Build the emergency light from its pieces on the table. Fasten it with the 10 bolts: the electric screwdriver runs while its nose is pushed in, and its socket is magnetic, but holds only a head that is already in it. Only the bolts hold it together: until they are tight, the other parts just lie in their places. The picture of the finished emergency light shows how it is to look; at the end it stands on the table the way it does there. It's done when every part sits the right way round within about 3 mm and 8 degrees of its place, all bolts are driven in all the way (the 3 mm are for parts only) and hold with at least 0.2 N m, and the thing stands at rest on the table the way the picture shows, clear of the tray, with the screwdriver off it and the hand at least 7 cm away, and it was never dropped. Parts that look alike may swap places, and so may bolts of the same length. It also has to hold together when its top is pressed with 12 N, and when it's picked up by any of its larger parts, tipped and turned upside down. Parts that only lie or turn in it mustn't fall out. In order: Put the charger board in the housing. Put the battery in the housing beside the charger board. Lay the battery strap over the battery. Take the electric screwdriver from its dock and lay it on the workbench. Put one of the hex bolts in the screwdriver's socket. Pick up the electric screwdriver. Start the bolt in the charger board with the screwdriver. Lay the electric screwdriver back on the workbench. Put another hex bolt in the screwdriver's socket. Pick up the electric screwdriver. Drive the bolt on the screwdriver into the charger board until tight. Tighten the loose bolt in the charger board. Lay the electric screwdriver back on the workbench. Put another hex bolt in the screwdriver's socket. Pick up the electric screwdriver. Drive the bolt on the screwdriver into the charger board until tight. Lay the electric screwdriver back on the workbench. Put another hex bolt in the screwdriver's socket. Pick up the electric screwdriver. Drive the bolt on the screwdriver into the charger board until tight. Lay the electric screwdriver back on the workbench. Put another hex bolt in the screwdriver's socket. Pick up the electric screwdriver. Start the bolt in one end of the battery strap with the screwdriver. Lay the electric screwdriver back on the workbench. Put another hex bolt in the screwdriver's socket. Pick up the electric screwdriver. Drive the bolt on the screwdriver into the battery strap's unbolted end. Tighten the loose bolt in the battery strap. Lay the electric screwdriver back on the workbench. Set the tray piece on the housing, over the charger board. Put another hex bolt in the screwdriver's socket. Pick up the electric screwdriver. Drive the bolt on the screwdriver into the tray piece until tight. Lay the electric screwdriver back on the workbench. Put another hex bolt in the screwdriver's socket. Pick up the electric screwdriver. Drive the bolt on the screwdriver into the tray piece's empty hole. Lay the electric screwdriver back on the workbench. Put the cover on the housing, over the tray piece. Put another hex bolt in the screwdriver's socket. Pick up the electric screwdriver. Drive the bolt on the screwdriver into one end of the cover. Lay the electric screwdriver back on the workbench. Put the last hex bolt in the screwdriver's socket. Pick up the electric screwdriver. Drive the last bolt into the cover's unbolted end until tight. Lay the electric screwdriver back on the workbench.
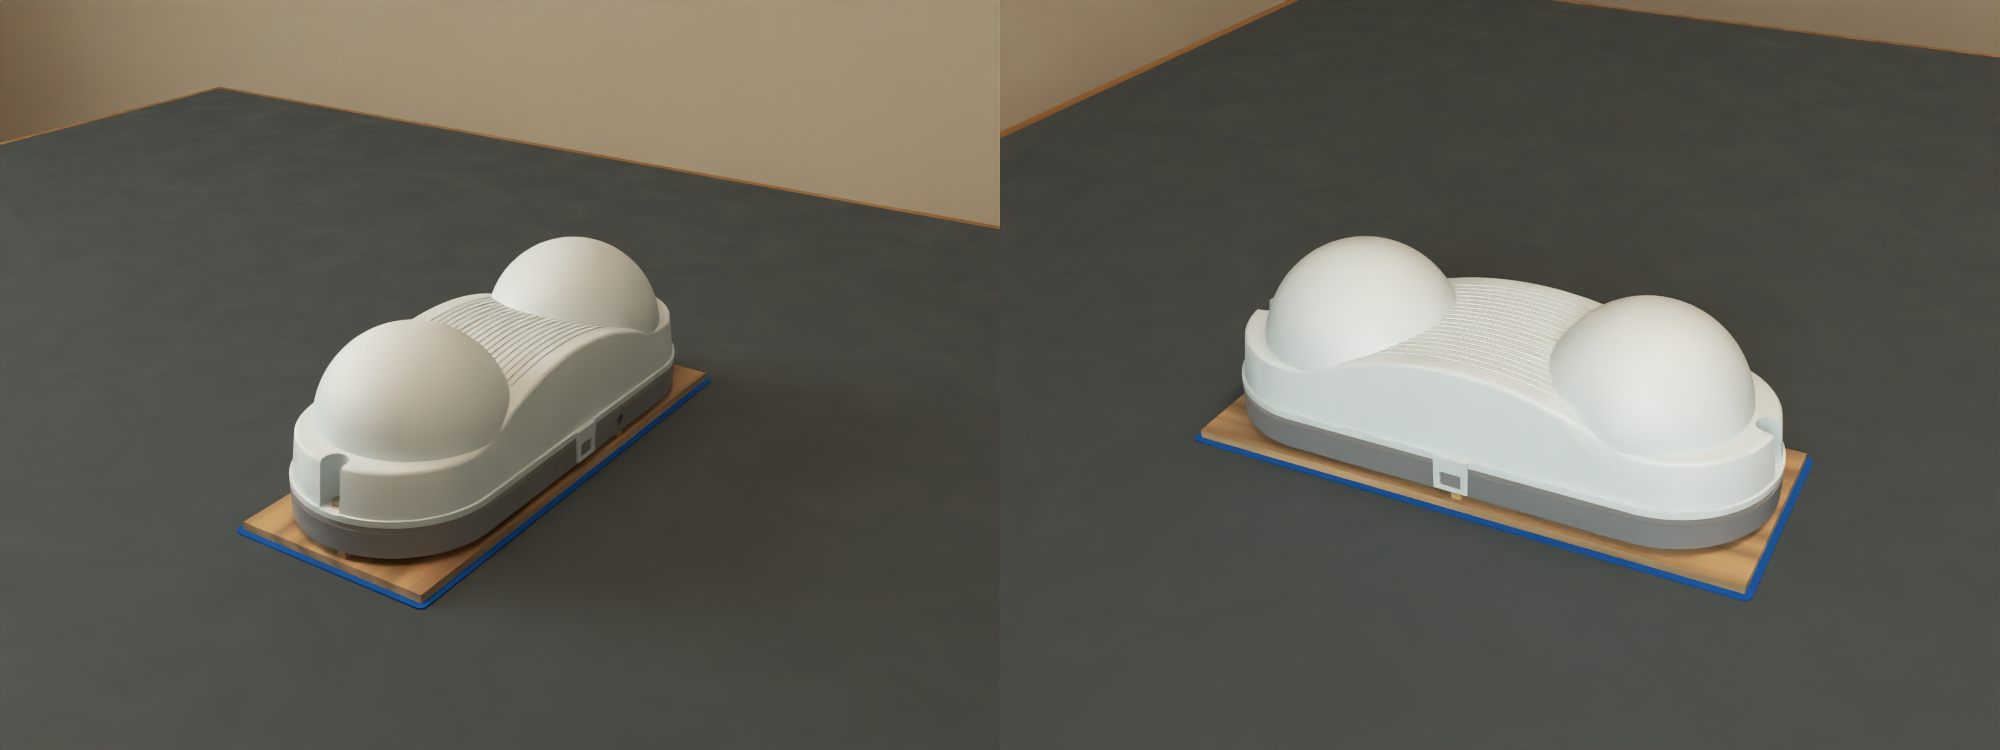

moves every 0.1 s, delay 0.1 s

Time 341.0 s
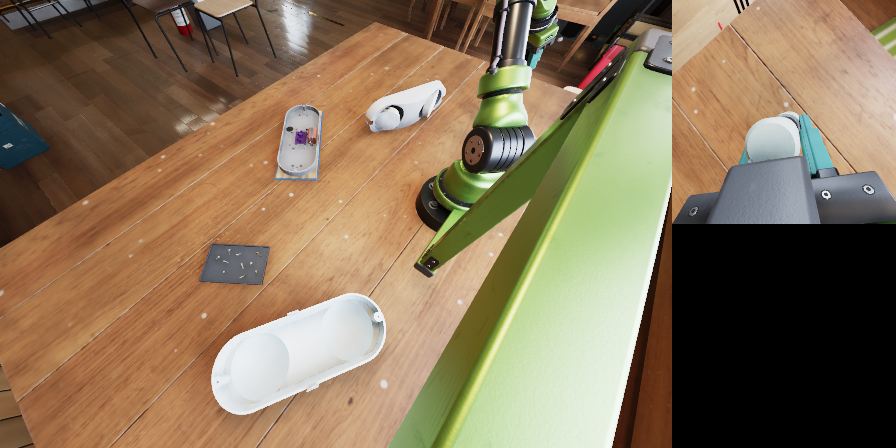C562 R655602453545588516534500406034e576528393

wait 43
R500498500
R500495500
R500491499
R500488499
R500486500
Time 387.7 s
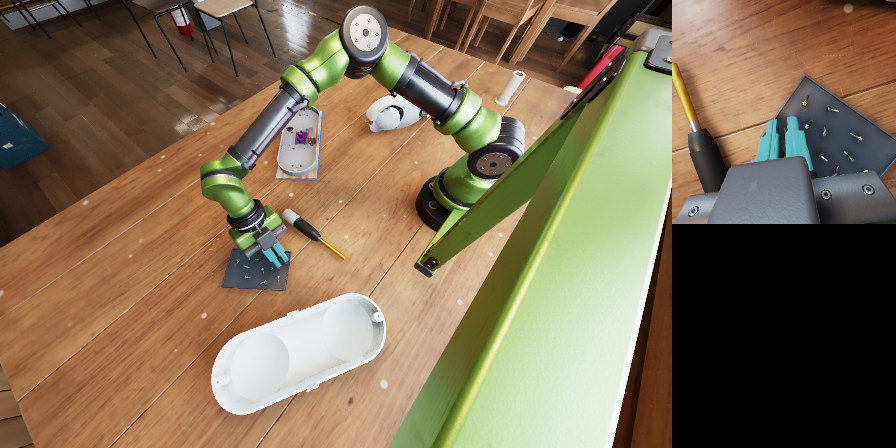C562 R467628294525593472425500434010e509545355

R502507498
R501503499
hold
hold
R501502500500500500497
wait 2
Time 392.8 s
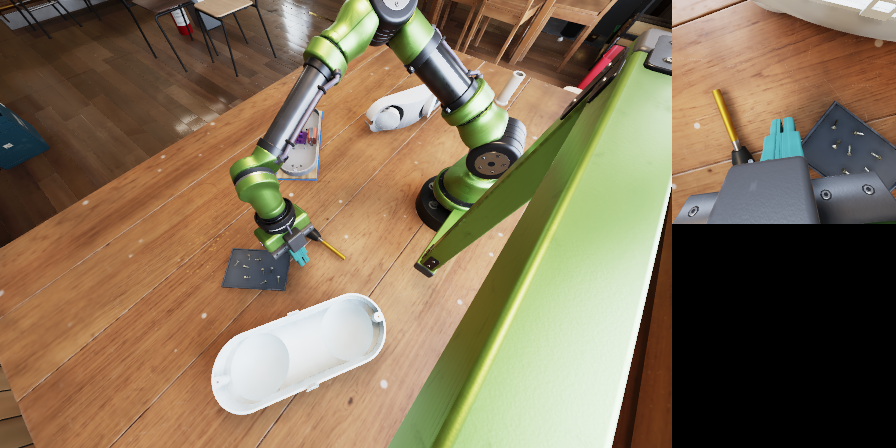C562 R483622292519596479428499431002e517534358

R545506499506495506500e518478494
R544508498506494506500
R539509498505495505500
R531510498504497504500
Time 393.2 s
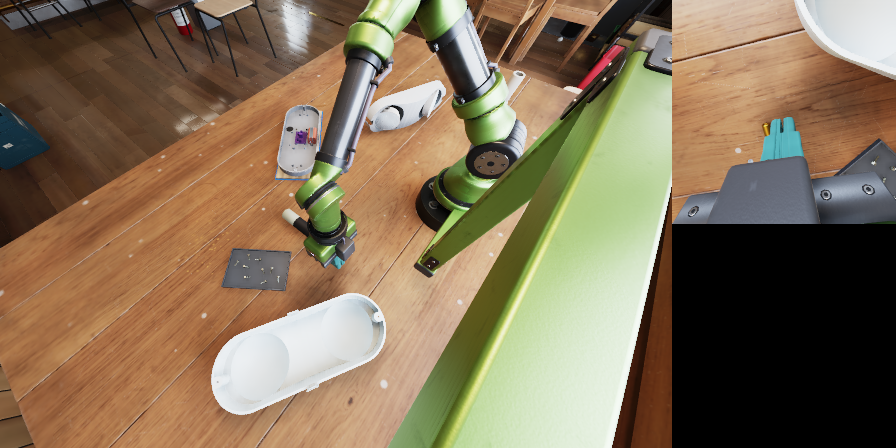C562 R503625292511599490434500425002e525523354

R521509498503498502500
R513506499502498501500
R506503500501499501500
R502501500
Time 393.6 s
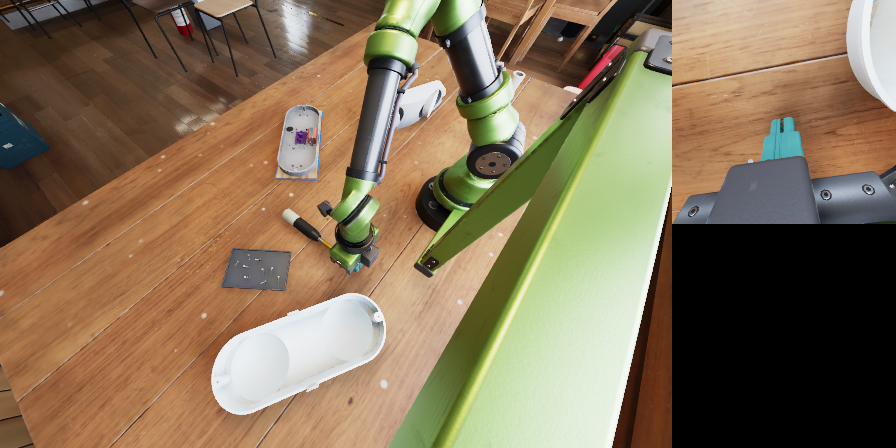C562 R511628291507600494437500423002e528519349

hold
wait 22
R499500500
R497501501
R496502502
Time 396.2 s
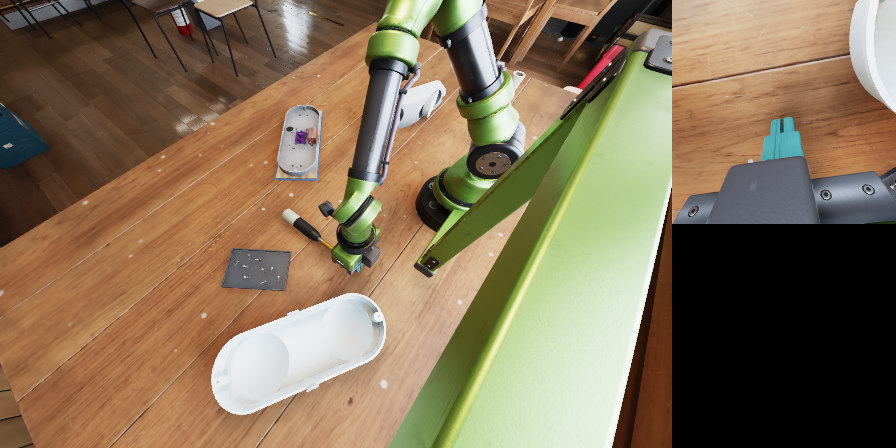C562 R511628291507600494437500423002e528519349

R495502502499500499500
R495501502
R497501502499500498500
R498501502497500497500
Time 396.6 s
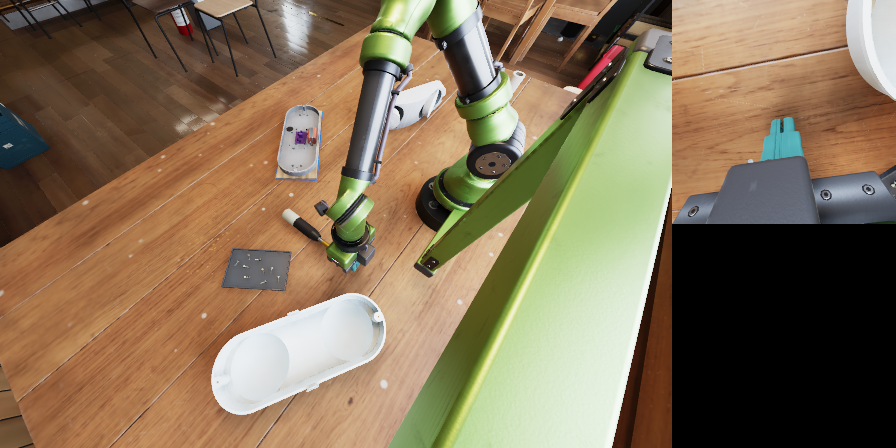C562 R509629292508599494436500423002e527520350

R499501501496500495500
R499500501495500494500
R498500501494500493500
R497500500495500494500
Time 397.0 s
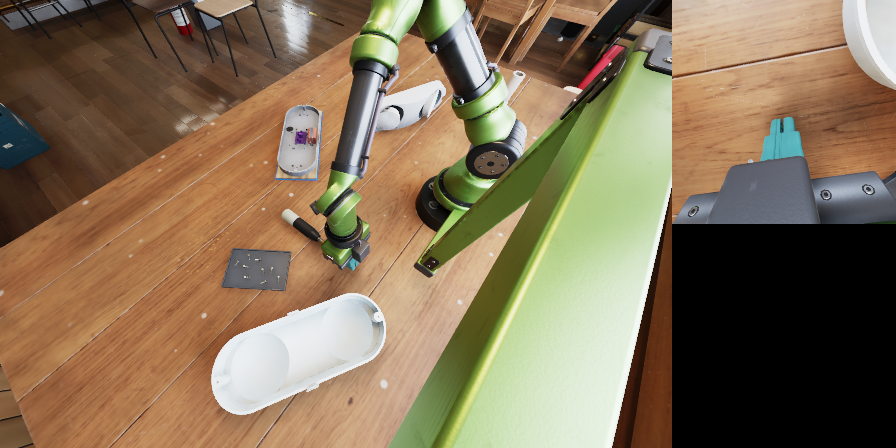C562 R509629293515598488437500423002e525524356

R497499499497500496500
R497499498498500497500
R496500498499500498500
R495501498499500499500
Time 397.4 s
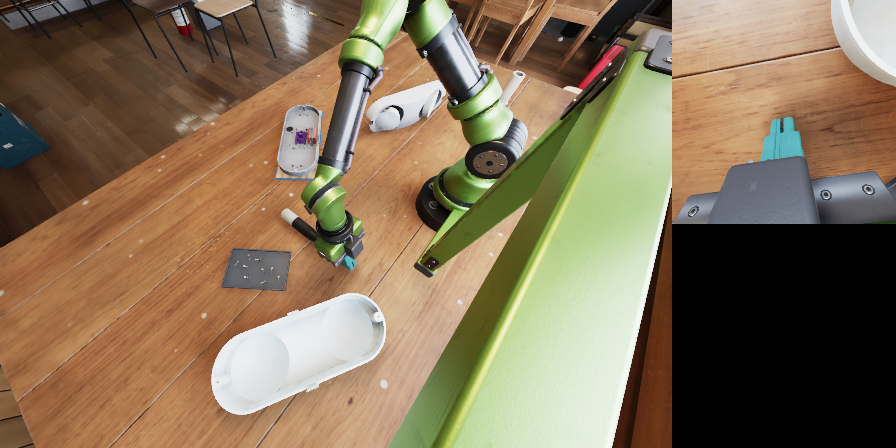C562 R508629292523596482437500423002e522529360

R496501499
R497500501499500499500
R498500502
R500500503
